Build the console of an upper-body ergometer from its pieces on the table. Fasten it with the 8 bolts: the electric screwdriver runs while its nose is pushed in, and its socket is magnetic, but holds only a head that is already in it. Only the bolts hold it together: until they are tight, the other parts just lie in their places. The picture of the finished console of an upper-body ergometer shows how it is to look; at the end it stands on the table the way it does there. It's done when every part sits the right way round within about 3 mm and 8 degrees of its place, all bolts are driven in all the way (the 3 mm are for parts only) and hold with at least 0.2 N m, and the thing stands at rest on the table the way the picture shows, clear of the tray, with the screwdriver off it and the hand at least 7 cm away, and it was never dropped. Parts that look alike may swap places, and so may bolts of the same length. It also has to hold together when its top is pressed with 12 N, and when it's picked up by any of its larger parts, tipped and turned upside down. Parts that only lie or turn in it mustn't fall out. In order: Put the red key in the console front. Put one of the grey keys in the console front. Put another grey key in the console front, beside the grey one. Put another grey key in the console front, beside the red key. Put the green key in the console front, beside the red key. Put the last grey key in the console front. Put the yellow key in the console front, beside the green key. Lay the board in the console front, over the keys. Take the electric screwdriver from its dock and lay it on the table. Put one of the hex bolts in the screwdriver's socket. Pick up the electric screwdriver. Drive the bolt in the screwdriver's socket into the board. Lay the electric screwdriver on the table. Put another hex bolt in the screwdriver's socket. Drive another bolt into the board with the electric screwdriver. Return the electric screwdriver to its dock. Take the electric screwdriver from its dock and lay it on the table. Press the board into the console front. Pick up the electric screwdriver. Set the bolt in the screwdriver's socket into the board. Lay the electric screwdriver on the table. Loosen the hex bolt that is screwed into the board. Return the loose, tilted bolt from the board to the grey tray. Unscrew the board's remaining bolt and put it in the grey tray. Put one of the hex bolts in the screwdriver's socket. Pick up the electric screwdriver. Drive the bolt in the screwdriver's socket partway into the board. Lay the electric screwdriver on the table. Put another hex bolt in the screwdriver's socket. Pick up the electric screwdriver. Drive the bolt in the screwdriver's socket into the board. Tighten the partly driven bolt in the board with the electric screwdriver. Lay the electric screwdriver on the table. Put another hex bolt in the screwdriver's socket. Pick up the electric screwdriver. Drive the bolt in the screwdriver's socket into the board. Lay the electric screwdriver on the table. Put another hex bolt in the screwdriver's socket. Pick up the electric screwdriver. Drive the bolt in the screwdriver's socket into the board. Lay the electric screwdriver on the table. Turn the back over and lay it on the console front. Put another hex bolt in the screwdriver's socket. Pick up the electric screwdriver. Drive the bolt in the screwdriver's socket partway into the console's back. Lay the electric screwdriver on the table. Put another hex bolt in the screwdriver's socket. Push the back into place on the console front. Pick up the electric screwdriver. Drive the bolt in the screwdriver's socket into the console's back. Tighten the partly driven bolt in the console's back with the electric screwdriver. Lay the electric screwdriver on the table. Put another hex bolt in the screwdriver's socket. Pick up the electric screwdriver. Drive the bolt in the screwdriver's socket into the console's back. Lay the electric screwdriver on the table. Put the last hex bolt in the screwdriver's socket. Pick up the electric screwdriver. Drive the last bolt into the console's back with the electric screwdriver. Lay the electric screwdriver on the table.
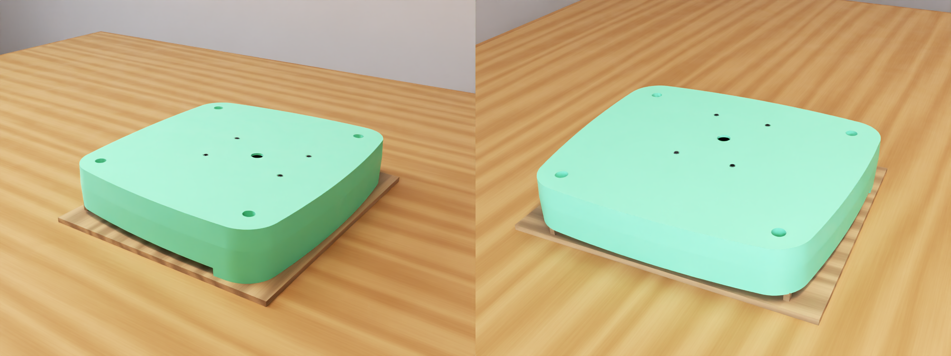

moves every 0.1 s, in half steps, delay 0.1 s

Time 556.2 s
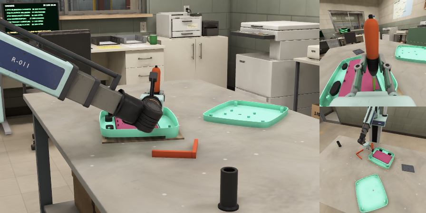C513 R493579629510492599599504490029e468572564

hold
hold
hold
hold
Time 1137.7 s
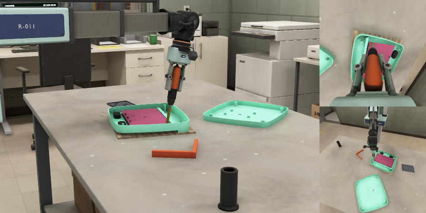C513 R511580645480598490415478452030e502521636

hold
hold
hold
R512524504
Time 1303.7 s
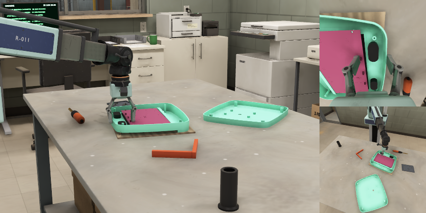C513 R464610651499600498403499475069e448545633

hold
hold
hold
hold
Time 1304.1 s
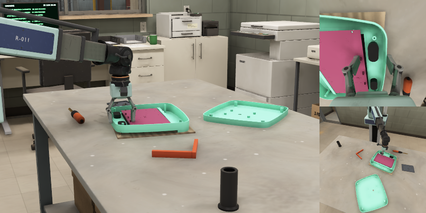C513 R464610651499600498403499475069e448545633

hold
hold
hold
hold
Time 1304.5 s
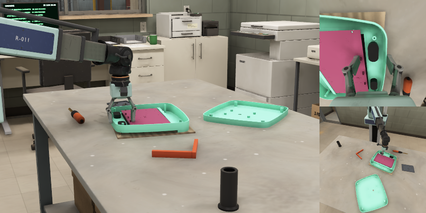C513 R464610651499600498403499475069e448545633

hold
hold
hold
hold
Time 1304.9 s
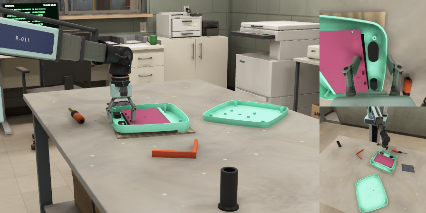C513 R464610651499600498403499475069e448545633

hold
hold
hold
hold
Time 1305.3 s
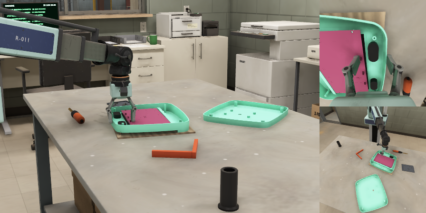C513 R464610651499600498403499474069e448545633

hold
hold
hold
hold
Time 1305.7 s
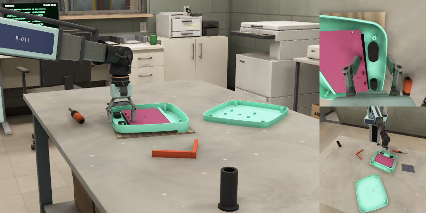C513 R464610651499600498403499474069e448545633

hold
hold
hold
hold
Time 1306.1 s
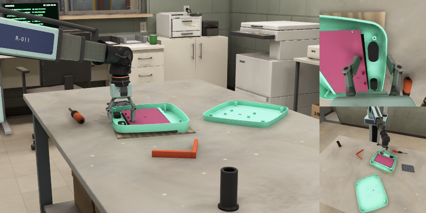C513 R464610651499600498403499474069e448545633

hold
hold
hold
hold
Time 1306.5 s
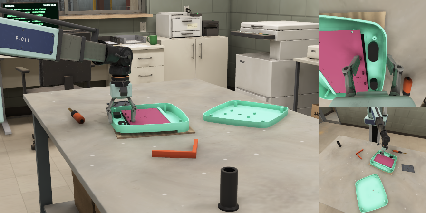C513 R464610651499600498403499474069e448545633

hold
hold
hold
hold
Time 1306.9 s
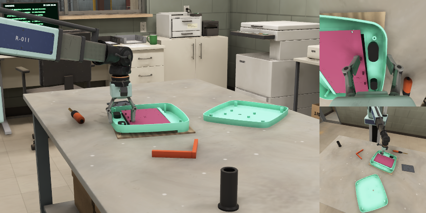C513 R464610651499600498403499474069e448545633

hold
hold
hold
hold
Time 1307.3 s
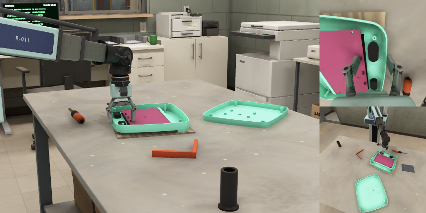C513 R464610651499600498403499474069e448545633

hold
hold
hold
hold
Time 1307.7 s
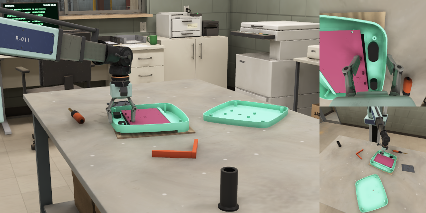C513 R464610651499600498403499474069e448545633

hold
hold
hold
hold
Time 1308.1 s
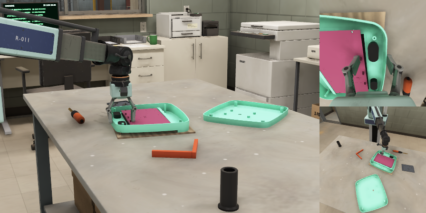C513 R464610651499600498403499474069e448545633

R500500500500502500490
hold
hold
hold
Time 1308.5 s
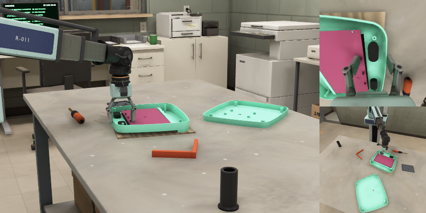C513 R464610651499600498403499474069e448545633

hold
hold
hold
hold
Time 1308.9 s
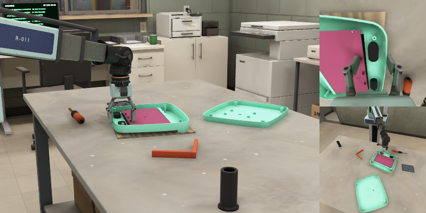C513 R464610651499600498403499474069e448545633

hold
hold
hold
hold
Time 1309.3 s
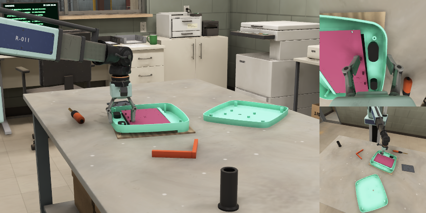C513 R464610651499600498403499474069e448545633

hold
hold
hold
hold
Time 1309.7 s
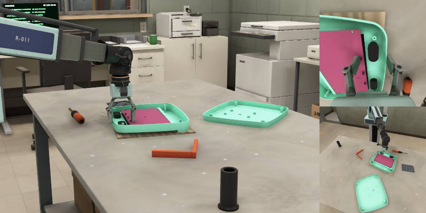C513 R464610651499600498403499474069e448545633

hold
hold
hold
hold
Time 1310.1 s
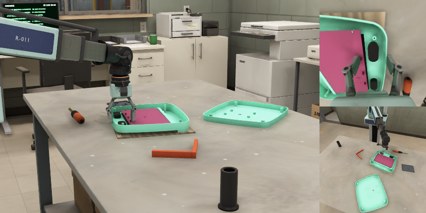C513 R464610651499600498403499474069e448545633

hold
hold
hold
hold
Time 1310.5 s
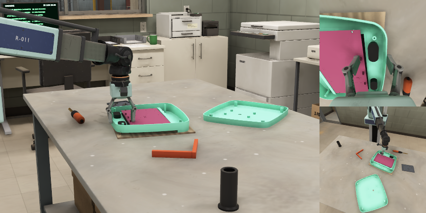C513 R464610651499600498403499474069e448545633

hold
hold
hold
hold
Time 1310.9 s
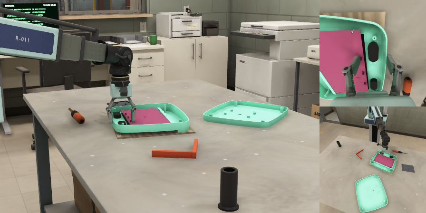C513 R464610651499600498403499474069e448545633

hold
hold
hold
hold
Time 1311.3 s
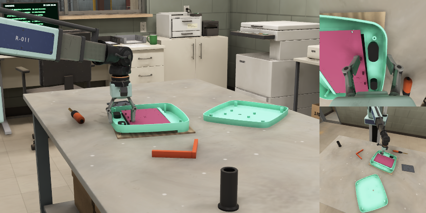C513 R464610651499600498403499474069e448545633

hold
hold
hold
hold
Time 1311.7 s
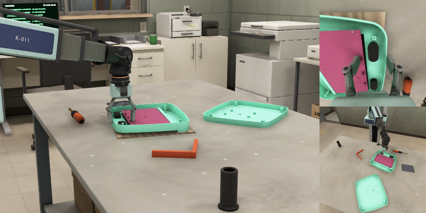C513 R464610651499600499403499474069e448545633

hold
hold
hold
hold
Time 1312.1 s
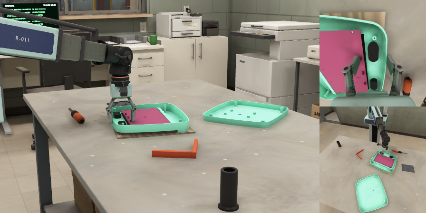C513 R464610651499600499403499474069e448545633

hold
hold
hold
hold
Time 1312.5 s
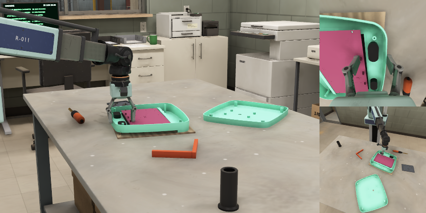C513 R464610651499600498403499474069e448545633

hold
hold
hold
hold
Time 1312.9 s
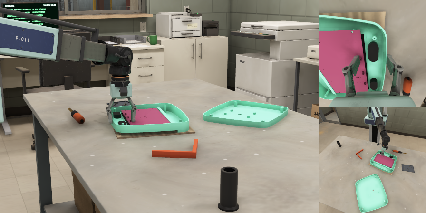C513 R464610651499600499403499474069e448545633

hold
hold
hold
hold
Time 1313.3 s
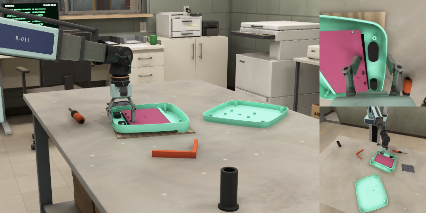C513 R464610651499600499403499474069e448545633

hold
hold
hold
hold
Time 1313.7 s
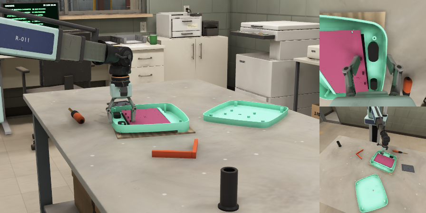C513 R464610651499600499403499474069e448545633

hold
hold
hold
hold
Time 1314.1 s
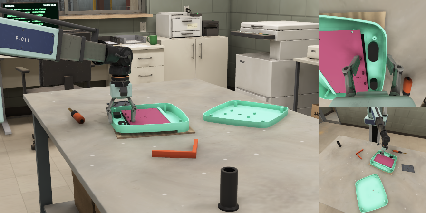C513 R464610651499600499403499474069e448545633

hold
hold
hold
hold
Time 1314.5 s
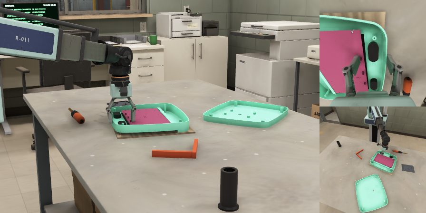C513 R464610651499600499403499474069e448545633

hold
hold
hold
hold
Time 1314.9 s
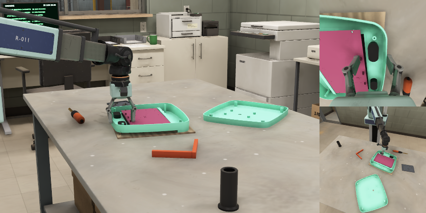C513 R464610651499600499403499474069e448545633

hold
hold
hold
hold
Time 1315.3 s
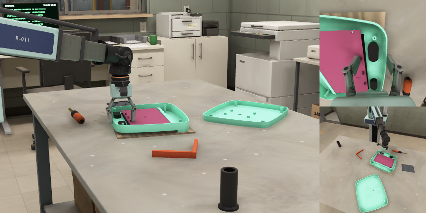C513 R464610651499600499403499474069e448545633

hold
hold
hold
hold
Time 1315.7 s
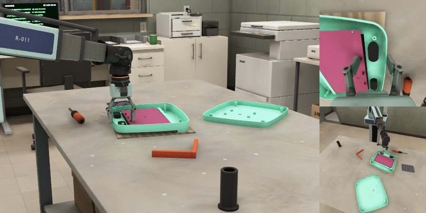C513 R464610651499600499403499474069e448545633

hold
hold
hold
hold
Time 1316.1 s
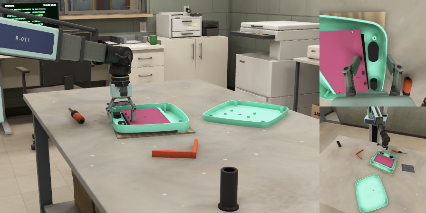C513 R464610651499600499403499474069e448545633

hold
hold
hold
hold
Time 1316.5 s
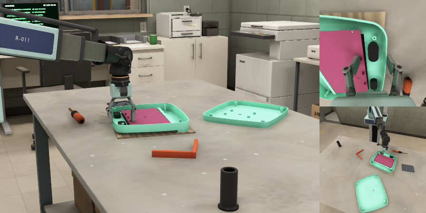C513 R464610651499600499403499474069e448545633

hold
hold
hold
hold
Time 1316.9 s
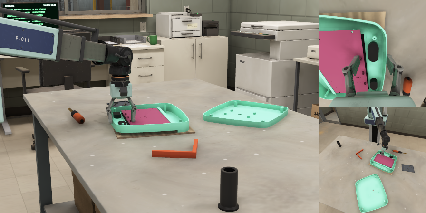C513 R464610651499600499403499474069e448545633

hold
hold
hold
hold
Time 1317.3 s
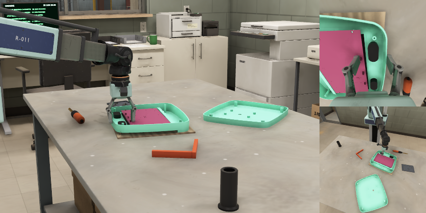C513 R464610651499600499403499474069e448545633

hold
hold
hold
hold
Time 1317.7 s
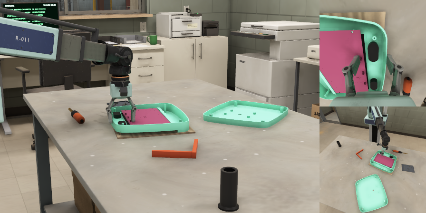C513 R464610651499600499403499474069e448545633

hold
hold
hold
hold
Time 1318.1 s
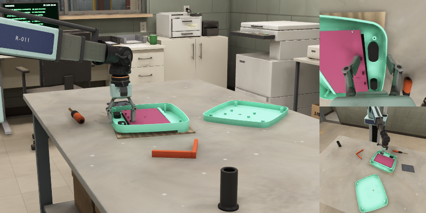C513 R464610651499600499403499474069e448545633

hold
hold
hold
hold
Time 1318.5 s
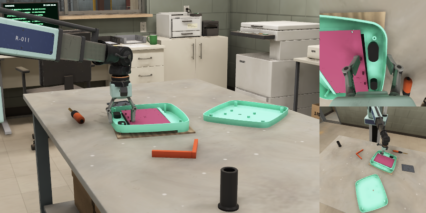C513 R464610651499600499403499474069e448545633

hold
hold
hold
hold
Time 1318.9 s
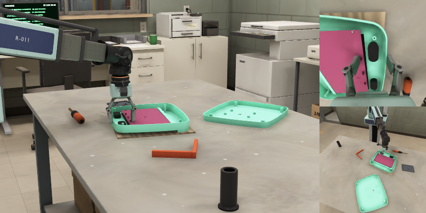C513 R464610651499600499403499474069e448545633

hold
hold
hold
hold
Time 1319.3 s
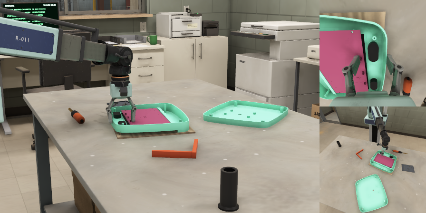C513 R464610651499600499403499474069e448545633

hold
hold
hold
hold
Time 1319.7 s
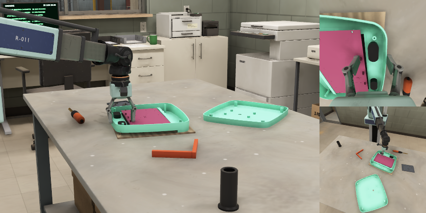C513 R464610651499600499403499474069e448545633

hold
hold
hold
hold
